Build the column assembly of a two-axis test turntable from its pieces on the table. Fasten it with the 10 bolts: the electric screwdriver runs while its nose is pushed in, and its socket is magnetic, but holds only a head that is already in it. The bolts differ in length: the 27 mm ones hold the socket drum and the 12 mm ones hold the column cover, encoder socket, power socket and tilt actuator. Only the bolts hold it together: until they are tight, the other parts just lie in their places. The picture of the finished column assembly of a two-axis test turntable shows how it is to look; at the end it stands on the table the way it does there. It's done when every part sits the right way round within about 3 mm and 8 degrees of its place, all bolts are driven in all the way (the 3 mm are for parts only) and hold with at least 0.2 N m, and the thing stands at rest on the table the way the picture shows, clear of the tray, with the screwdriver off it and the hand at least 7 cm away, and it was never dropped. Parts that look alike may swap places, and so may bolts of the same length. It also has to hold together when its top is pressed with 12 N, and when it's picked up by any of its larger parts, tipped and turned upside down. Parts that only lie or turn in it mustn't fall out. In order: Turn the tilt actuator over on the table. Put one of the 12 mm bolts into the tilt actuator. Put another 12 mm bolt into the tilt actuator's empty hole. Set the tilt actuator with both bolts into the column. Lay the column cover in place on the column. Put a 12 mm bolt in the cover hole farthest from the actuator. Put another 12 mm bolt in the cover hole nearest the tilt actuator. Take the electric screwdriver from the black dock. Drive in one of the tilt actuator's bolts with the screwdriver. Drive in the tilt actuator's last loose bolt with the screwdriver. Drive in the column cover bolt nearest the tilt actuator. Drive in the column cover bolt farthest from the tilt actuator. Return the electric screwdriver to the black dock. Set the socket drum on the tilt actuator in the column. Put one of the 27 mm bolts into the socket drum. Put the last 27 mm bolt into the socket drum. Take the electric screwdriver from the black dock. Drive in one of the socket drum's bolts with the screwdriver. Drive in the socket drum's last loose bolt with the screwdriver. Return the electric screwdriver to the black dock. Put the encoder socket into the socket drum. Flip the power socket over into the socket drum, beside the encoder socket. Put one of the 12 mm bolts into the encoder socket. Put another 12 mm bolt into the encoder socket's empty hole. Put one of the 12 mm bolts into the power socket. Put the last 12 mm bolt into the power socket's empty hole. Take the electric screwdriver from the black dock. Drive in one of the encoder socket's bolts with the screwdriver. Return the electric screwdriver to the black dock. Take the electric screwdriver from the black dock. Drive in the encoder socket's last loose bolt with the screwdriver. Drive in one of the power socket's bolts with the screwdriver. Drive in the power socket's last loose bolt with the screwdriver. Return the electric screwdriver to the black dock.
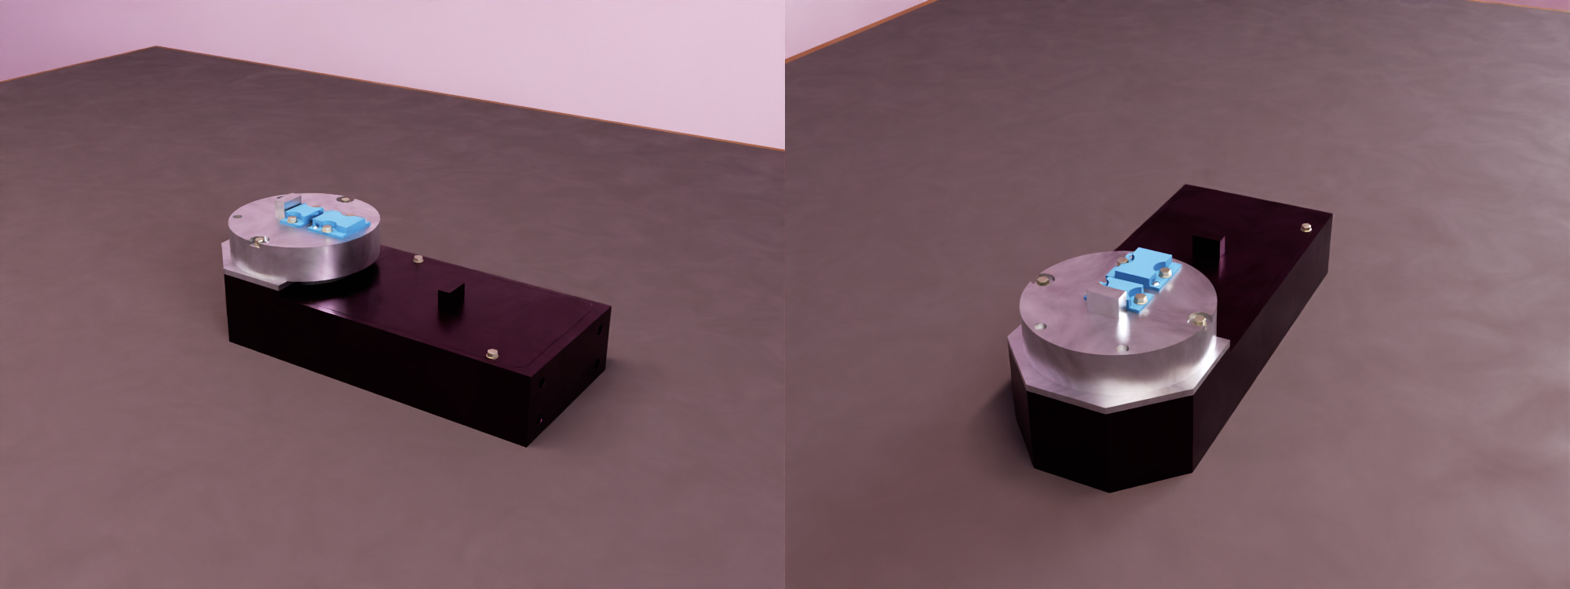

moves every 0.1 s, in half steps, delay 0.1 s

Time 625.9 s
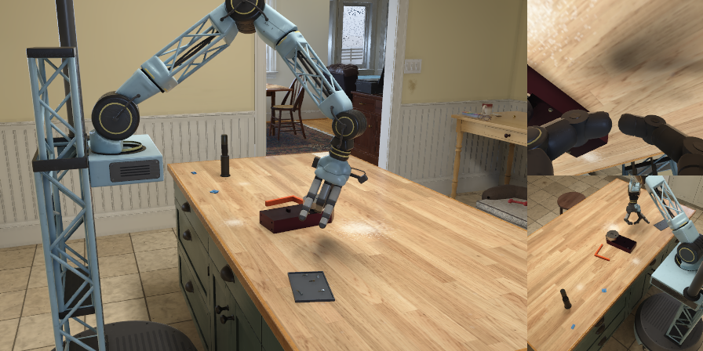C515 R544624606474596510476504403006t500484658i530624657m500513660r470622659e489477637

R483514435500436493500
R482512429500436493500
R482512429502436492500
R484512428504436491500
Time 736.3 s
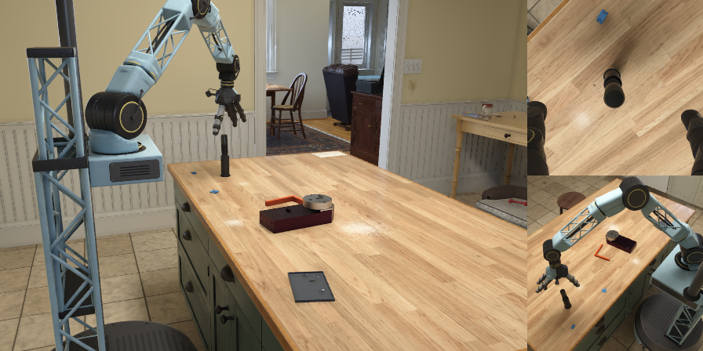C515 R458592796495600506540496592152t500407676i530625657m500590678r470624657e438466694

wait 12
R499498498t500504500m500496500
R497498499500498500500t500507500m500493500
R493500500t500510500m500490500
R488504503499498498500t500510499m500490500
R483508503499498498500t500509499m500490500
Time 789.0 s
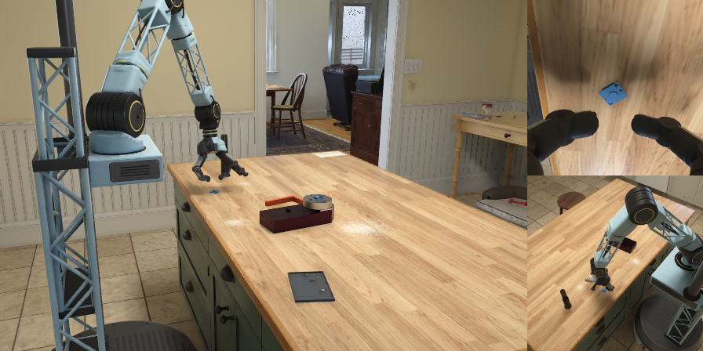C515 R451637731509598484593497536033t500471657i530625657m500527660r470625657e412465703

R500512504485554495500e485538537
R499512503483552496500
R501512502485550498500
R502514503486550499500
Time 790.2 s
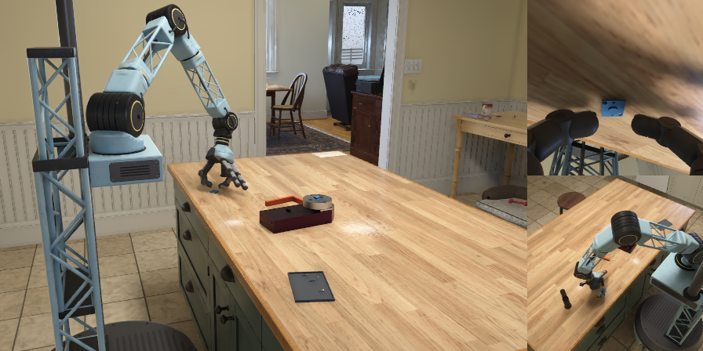C515 R451645733486590459588492453033t500471657i530625657m500527660r470625657e412485720

hold
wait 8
R500506500
R499518498
R501518497
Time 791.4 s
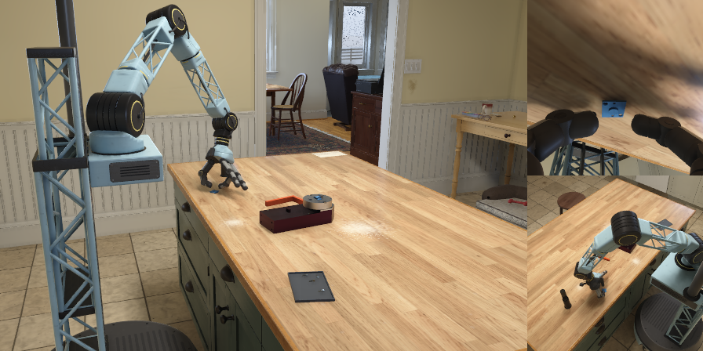C515 R451645733487590459588492453033t500471657i530625657m500527660r470625657e413485720

hold
R500500500
R500500500
hold
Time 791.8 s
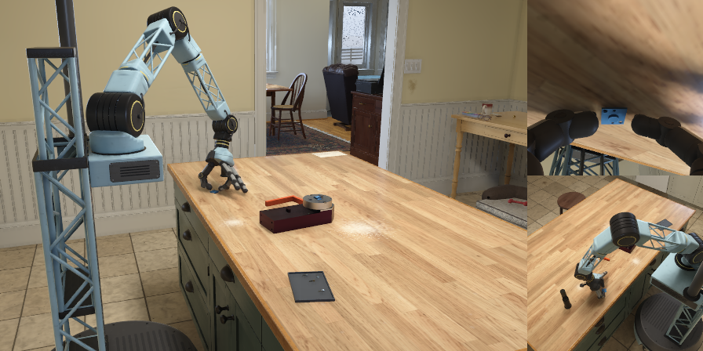C515 R451647733486590459588492453033t500471657i530625657m500527660r470625657e413487721

hold
hold
R500502500
R500504500
R502504499
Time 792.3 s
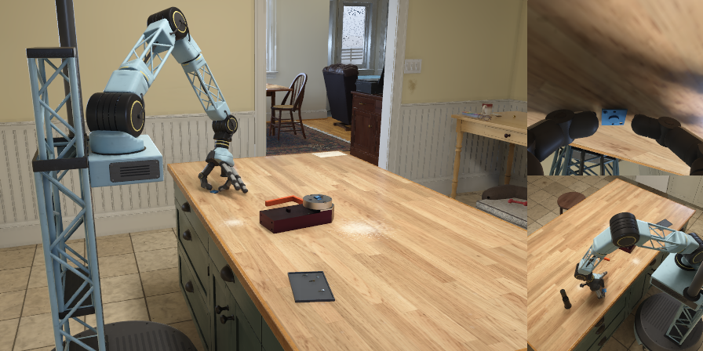C515 R451648733487590459588492453033t500471657i530625657m500527660r470625657e413487721

R502504499
R500504500
R500504500
R500500500
Rt500499501
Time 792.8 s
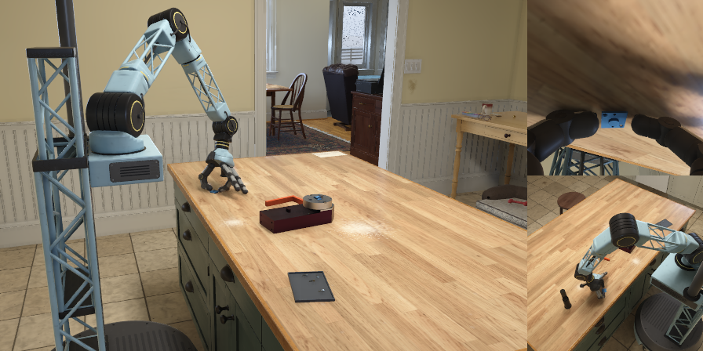C515 R451648733486590459588492453033t500471657i530625657m500527660r470625657e414488721

hold
Rt500499501
Rt500499502
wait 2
Rt500503500m500497500
Rt500505500m500495500
hold
Rm500495500
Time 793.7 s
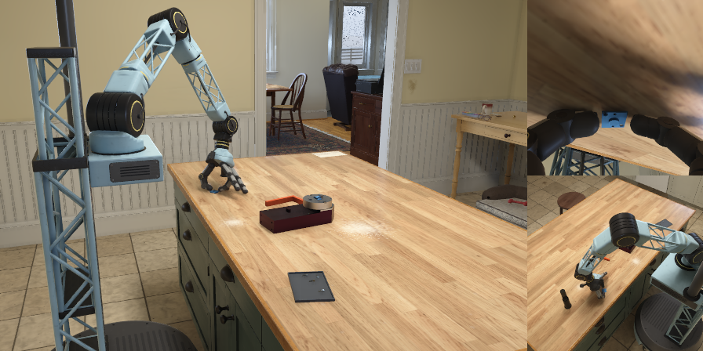C515 R451648733486590459588492453030t500472658i530625657m500525660r470625657e414488721

Rt500503500m500495500
Rm500495500
Rt500503500m500495500
Rt500504500m500495500
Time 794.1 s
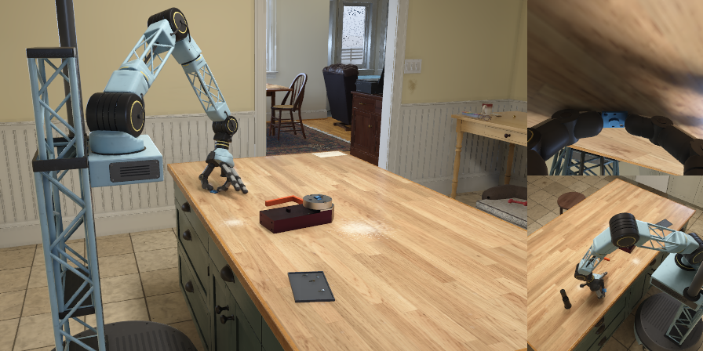C515 R451648733486590459588492453020t500476658i530625657m500519660r470625657e414488721

Rt500500499m500498499r500499501
Rt500502499i500496503m500495497r500494505
Ri500493506r500493506
Rt500504499i500493506m500493497r500492506
Ri500492506r500492506
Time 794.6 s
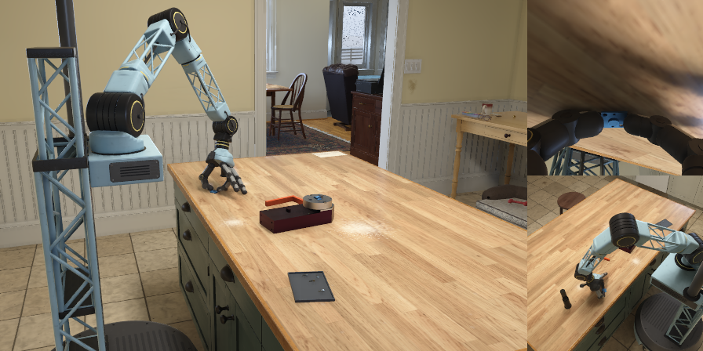C515 R451648733486590459588492453019t500476658i530620661m500519660r470619661e414488721

Ri500492506r500492506
Ri500492506m500494497r500492505
Ri500492506r500492505
R499500498r500492505
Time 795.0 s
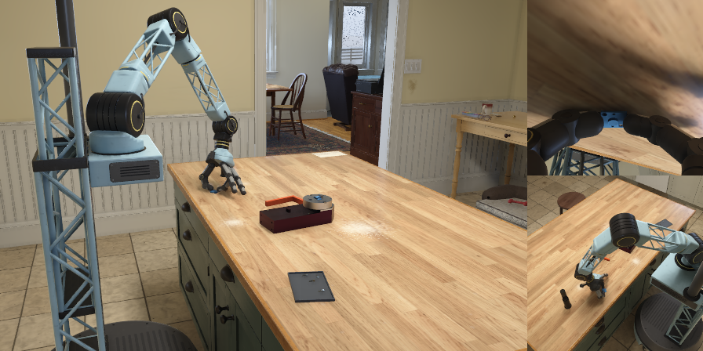C515 R451648733487590459588491453019t500476658i530617663m500518661r470610668e413488721

R497498499i500492506r500493504
R497496499r500493504
R498492501i500493505
R500488500i500495503
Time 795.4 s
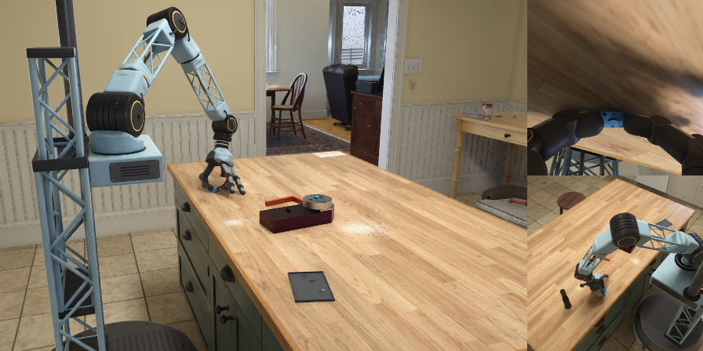C515 R451647733487590459588491453019t500476658i530613666m500518661r470602673e413487721

R500486500
R499486498i500497502
R499490498i500495503
R500492500
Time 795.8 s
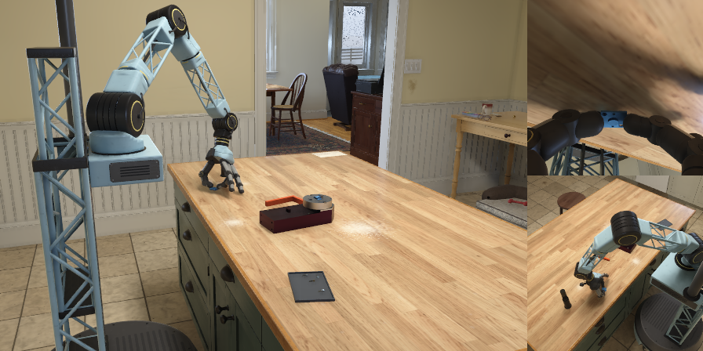C515 R451645733487590459588492453019t500476658i530608670m500518661r470600674e413485720

Ri500497501
Ri500498501
Ri500498501
Ri500496502
Ri500497501
hold
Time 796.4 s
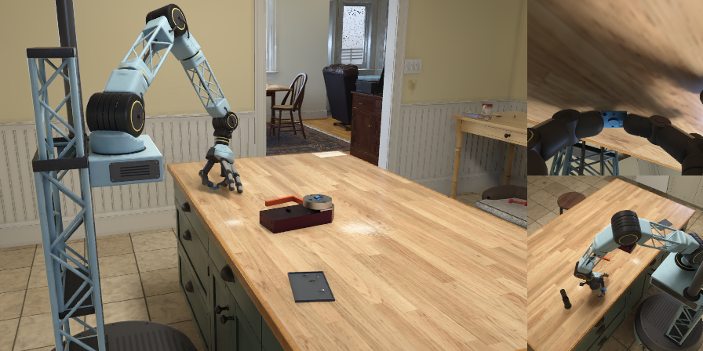C515 R451644733487590459588492453019t500476658i530601674m500518661r470600674e413485719

Ri500499500
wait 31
Rt500504498
hold
hold
hold
hold
hold
hold
hold
hold
hold
hold
R501496497
R502490496502498499500
R505484490506494499500
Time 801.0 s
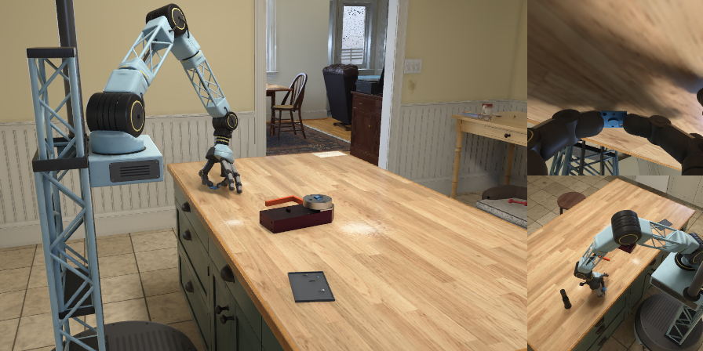C515 R451644732487590459588492453019t500476658i530600674m500518661r470600674e413484719

R508482483508488497500
R515482474511482495500
R519484467516476492500
R522488460521472492500
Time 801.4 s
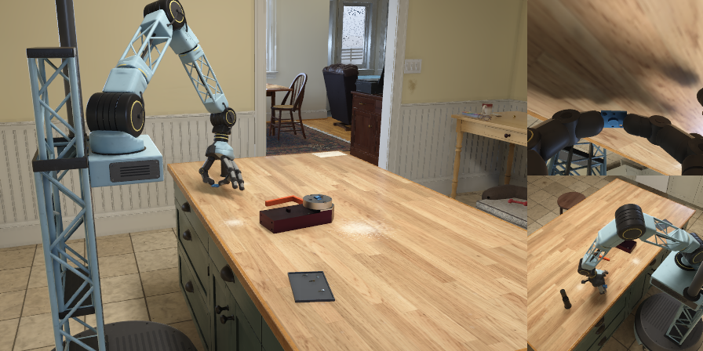C515 R454640729493593465592493462019t500476658i530600674m500518661r470600674e412478715

R524490459522472494500
R524492459522470494500
R526492458523470495500
R524492459521470496500
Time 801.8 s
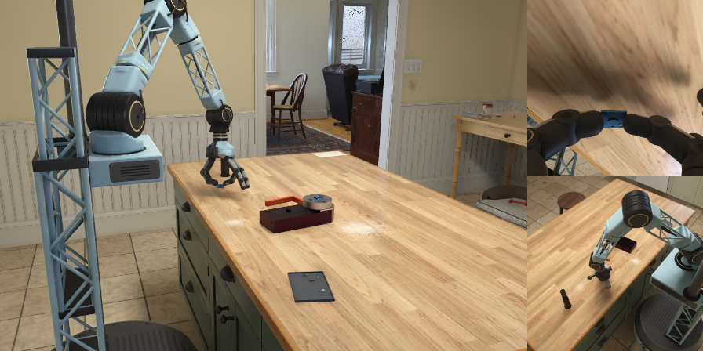C515 R459639721503598480598493482019t500476658i530600674m500518660r470600674e415468706

R524494462518470498500
R519494467516468499500
R517494471512466500500
R518494472510466501500
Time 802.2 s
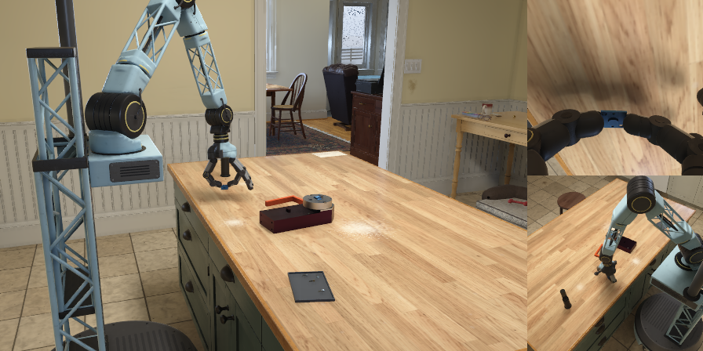C515 R464638713507600494600493504019t500476658i530600674m500518660r470600674e425461694

R516496473507464503500
R518496475507464503500
R516496476506464501500
R514496477504464502500
